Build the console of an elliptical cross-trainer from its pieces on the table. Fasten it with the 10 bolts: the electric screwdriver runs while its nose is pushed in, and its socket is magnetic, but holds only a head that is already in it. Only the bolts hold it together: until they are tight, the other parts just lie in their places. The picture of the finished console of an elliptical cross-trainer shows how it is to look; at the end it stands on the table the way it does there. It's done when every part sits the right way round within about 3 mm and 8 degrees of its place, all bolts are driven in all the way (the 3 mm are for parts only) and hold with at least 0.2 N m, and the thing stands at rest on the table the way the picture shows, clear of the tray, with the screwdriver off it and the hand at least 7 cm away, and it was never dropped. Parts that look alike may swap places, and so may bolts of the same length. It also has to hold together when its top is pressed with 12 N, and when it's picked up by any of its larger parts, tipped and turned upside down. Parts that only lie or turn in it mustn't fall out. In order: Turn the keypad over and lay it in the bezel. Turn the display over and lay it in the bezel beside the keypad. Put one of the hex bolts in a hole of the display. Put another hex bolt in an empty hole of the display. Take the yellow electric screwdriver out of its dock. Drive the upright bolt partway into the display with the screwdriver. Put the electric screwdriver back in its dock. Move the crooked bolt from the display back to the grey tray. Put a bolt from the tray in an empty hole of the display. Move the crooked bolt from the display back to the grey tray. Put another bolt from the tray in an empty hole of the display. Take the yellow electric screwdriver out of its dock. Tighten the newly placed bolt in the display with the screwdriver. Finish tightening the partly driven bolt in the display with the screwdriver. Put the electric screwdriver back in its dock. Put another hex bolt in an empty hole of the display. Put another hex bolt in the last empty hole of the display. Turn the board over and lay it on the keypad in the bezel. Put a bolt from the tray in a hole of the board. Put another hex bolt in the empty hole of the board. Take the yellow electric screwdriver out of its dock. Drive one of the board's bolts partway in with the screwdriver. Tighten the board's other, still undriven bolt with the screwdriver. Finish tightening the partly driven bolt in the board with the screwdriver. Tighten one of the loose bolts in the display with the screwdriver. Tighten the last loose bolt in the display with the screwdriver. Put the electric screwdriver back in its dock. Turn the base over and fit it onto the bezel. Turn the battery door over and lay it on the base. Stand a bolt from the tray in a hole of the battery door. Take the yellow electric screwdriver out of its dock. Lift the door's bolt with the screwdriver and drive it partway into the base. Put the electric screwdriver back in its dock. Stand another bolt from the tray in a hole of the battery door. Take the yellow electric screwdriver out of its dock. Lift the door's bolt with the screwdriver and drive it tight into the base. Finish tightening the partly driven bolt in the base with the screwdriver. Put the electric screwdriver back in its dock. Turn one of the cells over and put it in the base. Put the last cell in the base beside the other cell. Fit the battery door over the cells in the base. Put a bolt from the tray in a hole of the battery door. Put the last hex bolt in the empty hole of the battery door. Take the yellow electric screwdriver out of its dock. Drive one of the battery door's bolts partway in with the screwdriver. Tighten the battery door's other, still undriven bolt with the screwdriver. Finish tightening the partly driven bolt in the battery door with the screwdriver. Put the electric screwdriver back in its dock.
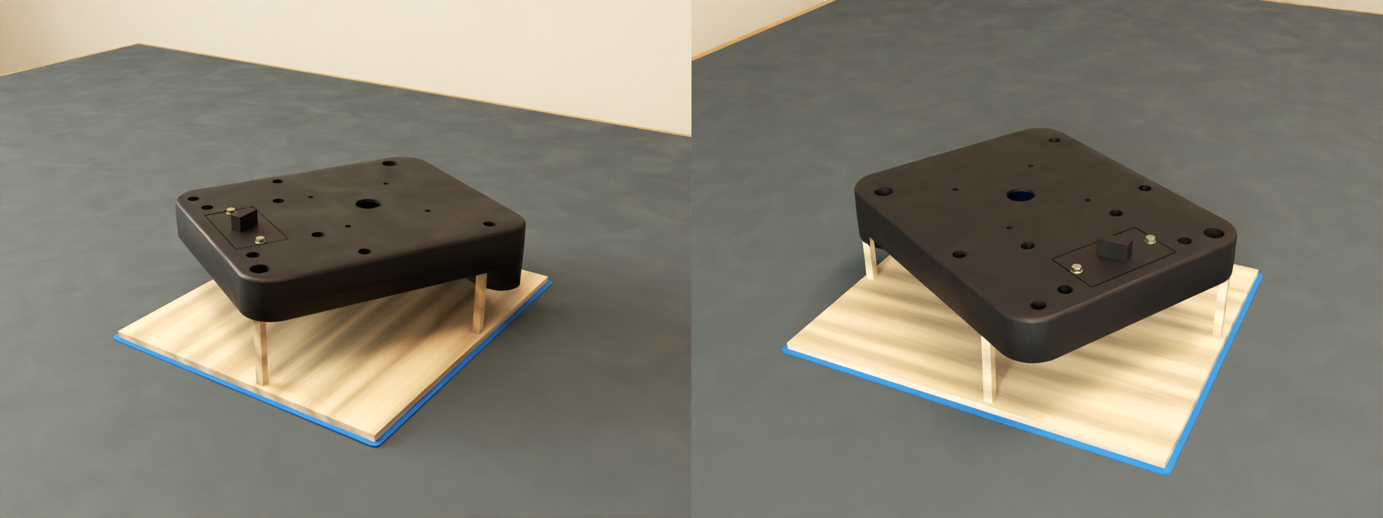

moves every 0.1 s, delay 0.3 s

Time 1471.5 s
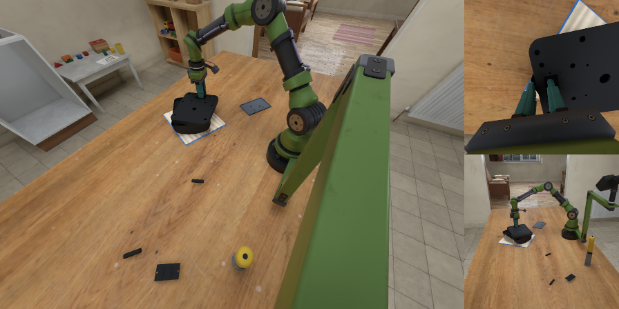C554 R460613424500600500480500402025e522525389

hold
R500500500500500500475
hold
hold
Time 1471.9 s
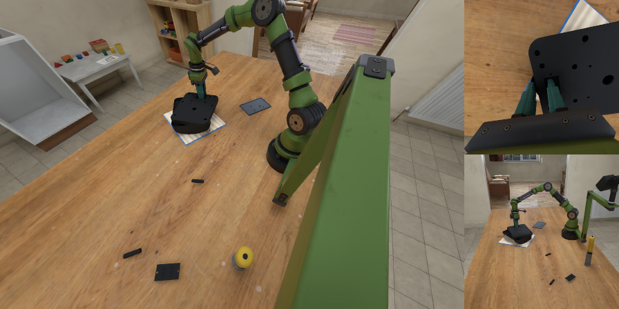C554 R460614424500600500480500402025e522526390

hold
hold
hold
hold
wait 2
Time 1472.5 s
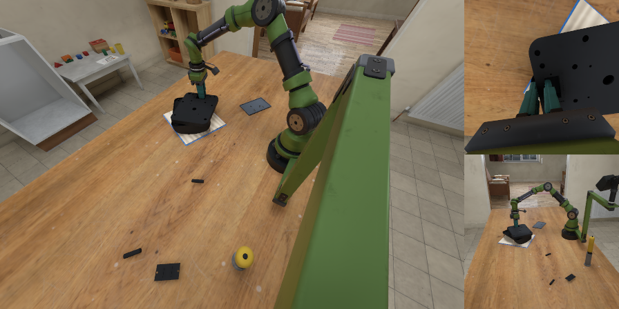C554 R460614424500600500480500402015e522526390

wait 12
R500497500
R499489500
R495484499500498500500
R488487499499492500500
R482492500499488500500
R478495500500485500500
R477496500500484500500
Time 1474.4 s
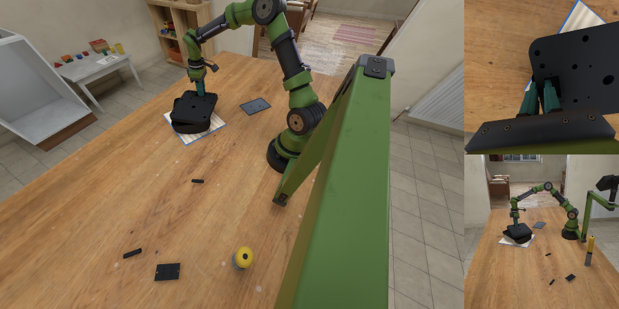C554 R458609424500600501483501402015e522525389

R478497500500485500500
R482501501500488500500
R490507501500493500500
R497511501
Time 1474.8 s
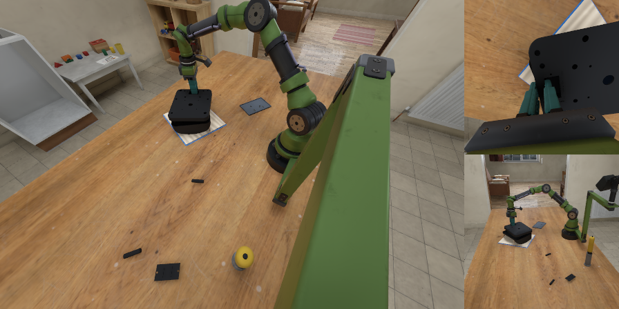C554 R450607424501600500503500400015e516530390

R499509501
R500506501
R500504500499500500500
R501503500
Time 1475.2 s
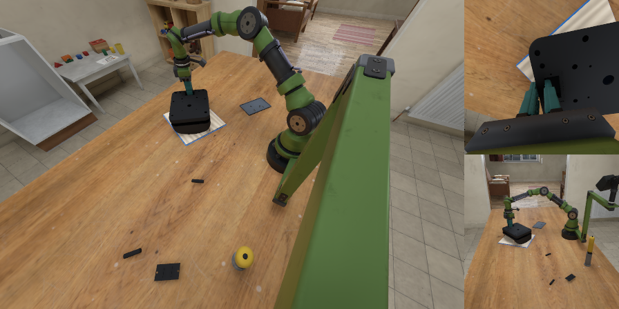C554 R445610425501600501515501401015e512534390

R500501500
R500500500
hold
hold
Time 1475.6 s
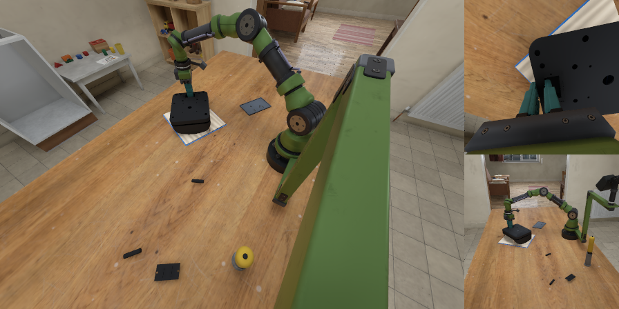C554 R445612425501600500515500401015e512535391

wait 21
R500501500
hold
R501502499
R501503499
R500503499
R500502499
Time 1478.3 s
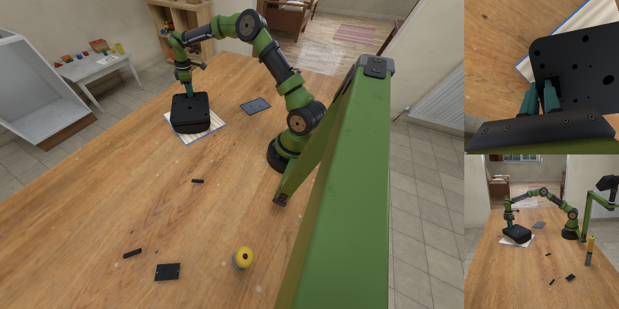C554 R445613425501600500515500401015e512535391

hold
R500500500
hold
hold
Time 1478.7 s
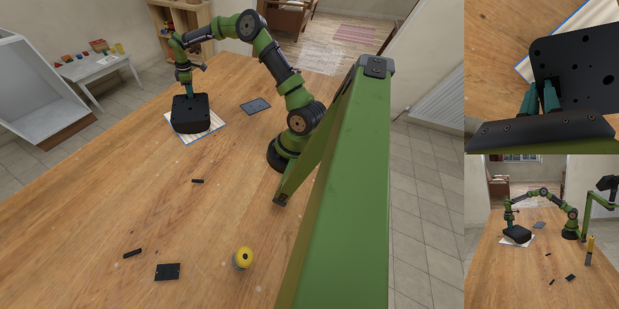C554 R445614425501600500514500401015e512535391

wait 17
R501500500500500500514
R501500500500500500508
R500500500
hold
hold
hold
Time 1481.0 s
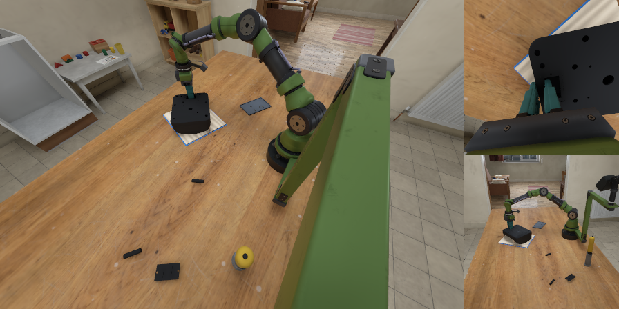C554 R445614425500600500514500401015e512535391

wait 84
R500498500
R500493499
R500488498
R499484497500501500500
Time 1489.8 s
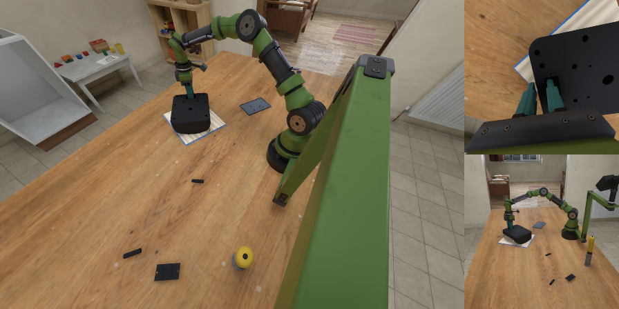C554 R445614425501600500515500401023e512535391

R500484493499502499503
R501488487498503498500
R502490477497506496508
R503489464495509494500
